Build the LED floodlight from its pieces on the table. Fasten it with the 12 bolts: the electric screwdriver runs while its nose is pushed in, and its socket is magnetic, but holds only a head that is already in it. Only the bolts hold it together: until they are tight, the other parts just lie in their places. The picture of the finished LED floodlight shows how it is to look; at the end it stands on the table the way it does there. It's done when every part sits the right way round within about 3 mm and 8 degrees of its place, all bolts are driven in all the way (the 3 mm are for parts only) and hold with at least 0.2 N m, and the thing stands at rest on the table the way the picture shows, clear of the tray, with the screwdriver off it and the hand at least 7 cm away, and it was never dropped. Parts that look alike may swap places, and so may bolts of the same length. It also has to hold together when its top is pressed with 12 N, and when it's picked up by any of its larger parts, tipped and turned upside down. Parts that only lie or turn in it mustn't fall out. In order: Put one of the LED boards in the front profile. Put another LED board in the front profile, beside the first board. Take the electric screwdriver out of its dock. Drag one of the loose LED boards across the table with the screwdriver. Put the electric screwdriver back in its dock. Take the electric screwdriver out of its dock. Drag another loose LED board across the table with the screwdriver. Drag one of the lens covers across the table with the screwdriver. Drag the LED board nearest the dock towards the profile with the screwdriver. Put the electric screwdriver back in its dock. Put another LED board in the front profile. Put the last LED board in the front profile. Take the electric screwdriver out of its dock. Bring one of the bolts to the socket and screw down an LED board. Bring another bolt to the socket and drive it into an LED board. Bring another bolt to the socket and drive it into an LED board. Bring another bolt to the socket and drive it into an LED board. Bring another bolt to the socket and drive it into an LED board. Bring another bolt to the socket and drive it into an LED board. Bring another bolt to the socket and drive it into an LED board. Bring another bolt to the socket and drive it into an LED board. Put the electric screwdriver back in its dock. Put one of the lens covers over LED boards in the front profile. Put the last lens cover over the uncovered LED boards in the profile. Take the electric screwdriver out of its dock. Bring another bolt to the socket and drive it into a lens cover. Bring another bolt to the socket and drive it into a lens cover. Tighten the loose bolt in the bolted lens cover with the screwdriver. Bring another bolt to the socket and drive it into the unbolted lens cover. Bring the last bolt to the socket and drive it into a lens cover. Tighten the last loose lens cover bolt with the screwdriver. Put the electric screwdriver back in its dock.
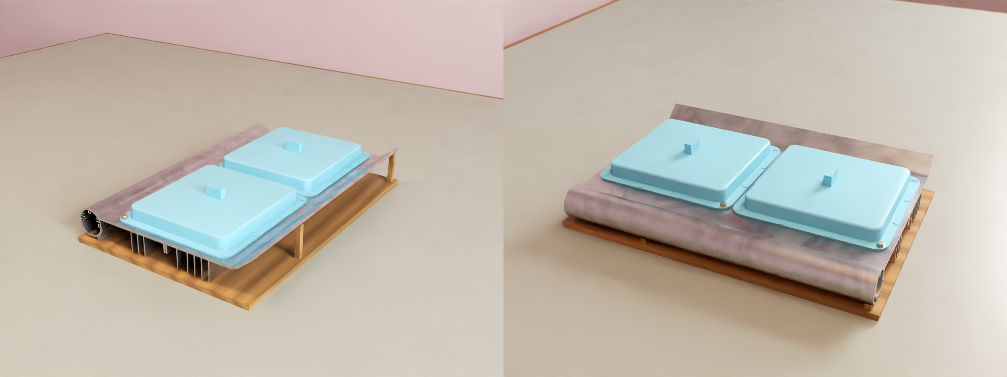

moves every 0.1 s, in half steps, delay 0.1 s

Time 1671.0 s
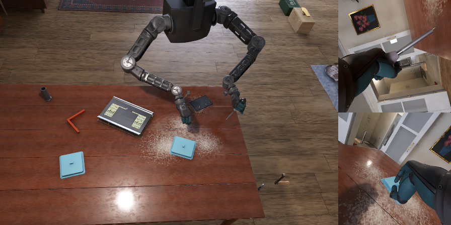C553 R557832474516592464532461414003t517534606i518560608m506544574r490540566e460782548 L647802480582525448549516586000t536437603i520465570m506467570r491469565e674764596

R483494493494500501500 L442478427510516467500
L444484435507516471500e437482455
R502500499 L456486449505512477500
L471492468506508485500
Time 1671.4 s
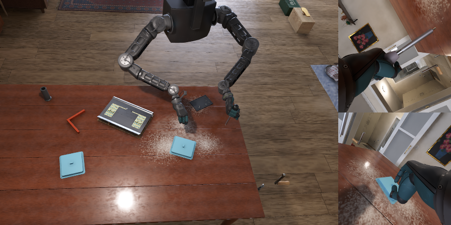C553 R553831472515591460533458416003t517534606i518560608m506544574r490540566e456780550 L635797465580508440560499580000t536437603i520465570m506466570r491469565e660760585

L485498485503504494500
R501500502
hold
hold
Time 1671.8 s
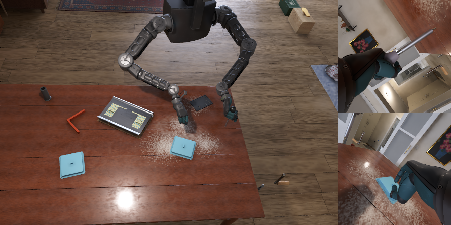C553 R553831472515591460533458416003t517534606i518560608m506544574r490540566e456779551 L632796462579505439562494579000t536437603i520465570m506466570r491469565e655759582

hold
L502500499502500504500
hold
B500500497
L500498500 B500500489
